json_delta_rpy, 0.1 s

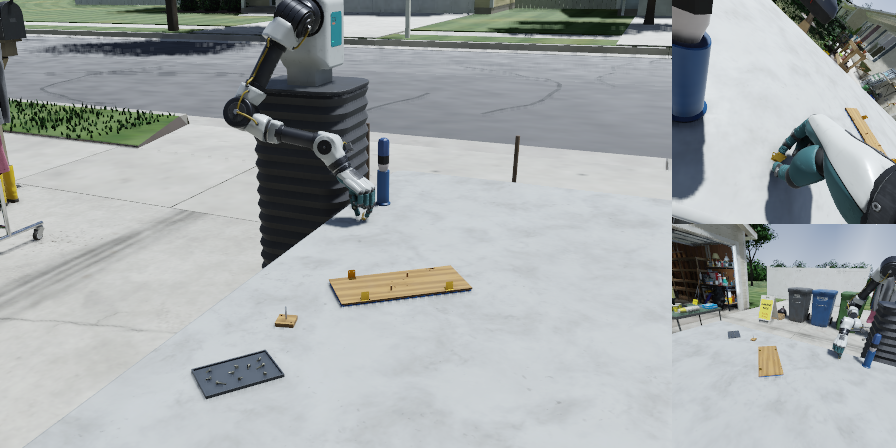R 298 -340 21, 1 1 -100, 100 -7 1, 5, tips 15 32 125, 16 62 126, 6 43 74, -10 41 66, -21 39 59. Base. Camera 1000 -2071 692, -39 85 -35, 91 41 -1

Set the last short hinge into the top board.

{"arm": {"grip": 0.00, "index": {"index_x": 0.5, "index_y": -1.0, "index_z": 0.1}}}
